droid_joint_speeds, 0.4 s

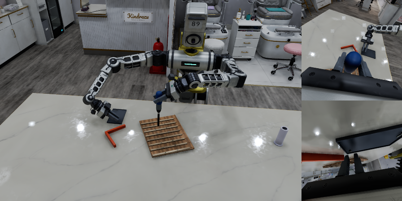R joints 84 71 -112 57 -29 88 -120, 409 -430 32, -3 77 -64, -100 -4 0, 14. L joints 97 8 -82 71 -63 46 -27, 516 -171 279, 11 -84 -53, -99 -14 0, 34. Torso joints 303. Base. Camera 1492 -57 940, -82 -12 -57, -15 99 0

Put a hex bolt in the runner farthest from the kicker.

[-0.05, 0.00, 0.00, 0.00, 0.04, -0.07, 0.02, 0.87, 0.00, 0.00, 0.00, 0.00, 0.00, 0.00, 0.00, 1.00, 0.000, 0.000, 0.000, 0.000]
